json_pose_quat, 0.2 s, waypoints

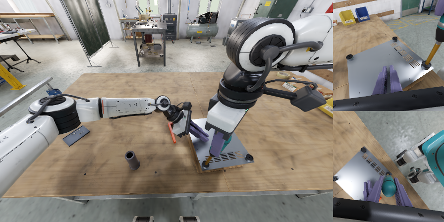R 306 -152 240, -9 -10 -99, -71 70 -1, 33. L 425 -177 97, -20 -77 -61, -97 25 0, 9. Base. Head 0 45. Camera 150 0 543, 71 0 -71, 0 -100 0
{"right": {"position": [0.306, -0.152, 0.240], "rotation": [0.060, 0.383, -0.921, 0.031], "gripper": 0.033}, "left": {"position": [0.425, -0.177, 0.097], "rotation": [0.351, 0.547, -0.709, 0.273], "gripper": 0.009}, "base": [0.000, 0.000, 0.000], "head": [0.000, 0.787]}

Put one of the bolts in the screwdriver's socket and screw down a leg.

{"right": {"position": [0.306, -0.152, 0.237], "rotation": [0.061, 0.383, -0.921, 0.029], "gripper": 0.000}, "left": {"position": [0.424, -0.176, 0.091], "rotation": [0.347, 0.548, -0.712, 0.268], "gripper": 0.010}}
